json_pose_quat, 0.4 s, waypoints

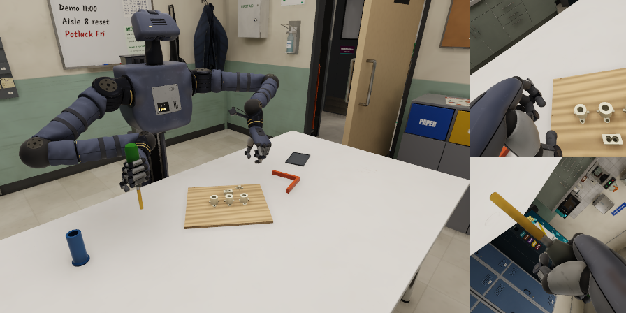R 444 -372 225, 22 -97 -8, 96 23 -15, 0, tips 36 63 103, 20 35 72, 6 33 72, -9 28 68, -21 28 68. L 499 127 152, -7 -25 -97, -97 26 0, 24, tips 16 -20 107, 16 -75 108, 6 -44 75, -10 -40 66, -22 -39 59. Camera 1186 -617 624, -66 63 -41, 69 73 0
{"right": {"position": [0.444, -0.372, 0.225], "rotation": [0.497, 0.411, 0.608, -0.464], "gripper": 0.000, "thumb": [0.036, 0.063, 0.103], "index": [0.020, 0.035, 0.072], "middle": [0.006, 0.033, 0.072], "ring": [-0.009, 0.028, 0.068], "little": [-0.021, 0.028, 0.068]}, "left": {"position": [0.499, 0.127, 0.152], "rotation": [0.102, 0.604, -0.786, 0.079], "gripper": 0.024, "thumb": [0.016, -0.020, 0.107], "index": [0.016, -0.075, 0.108], "middle": [0.006, -0.044, 0.075], "ring": [-0.010, -0.040, 0.066], "little": [-0.022, -0.039, 0.059]}}

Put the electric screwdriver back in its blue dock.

{"right": {"position": [0.368, -0.461, 0.232], "rotation": [0.436, 0.487, 0.548, -0.523], "thumb": [0.034, 0.065, 0.101], "index": [0.021, 0.044, 0.057], "middle": [0.005, 0.043, 0.056], "ring": [-0.010, 0.041, 0.053], "little": [-0.022, 0.039, 0.047]}, "left": {"position": [0.498, 0.127, 0.152], "gripper": 0.025, "ring": [-0.010, -0.039, 0.065], "little": [-0.022, -0.040, 0.060]}}
